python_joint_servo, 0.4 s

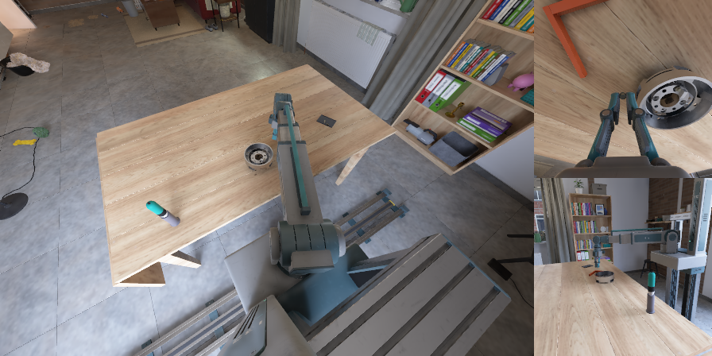R joints 27 88 77 75 6 -85 110, 617 -262 113, 9 7 -99, -68 73 -1, 10. Torso joints 630. Base. Camera 14 136 844, 45 -26 -85, -50 -87 0
arm.servo_j([0.470, 1.536, 0.077, 0.075, 0.105, -1.486, 1.915])
arm.gripper.move(0.010)
torso.move(0.630)
base.move(0.000, 0.000, 0.000)

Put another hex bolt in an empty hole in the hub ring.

arm.servo_j([0.274, 1.521, 0.067, 0.065, -0.069, -1.557, 2.111])
arm.gripper.move(0.000)
